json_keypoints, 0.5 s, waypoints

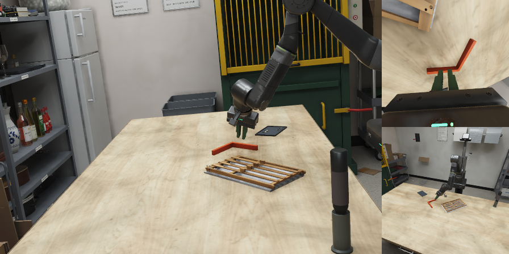R 624 -197 836, 11 -51 -85, 91 -29 29, 11. Base. Camera 613 1558 1312, 11 -97 -24, -99 -9 -11
{"arm": {"points": [610.6, -135.9, 938.0, 609.6, -192.9, 831.3, 638.1, -201.9, 840.4]}, "base": [0.0, 0.0, 0.000]}

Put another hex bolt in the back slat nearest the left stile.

{"arm": {"points": [506.2, -350.5, 950.4, 517.4, -355.6, 830.0, 541.5, -374.1, 837.1]}, "base": [0.0, 0.3, 0.000]}
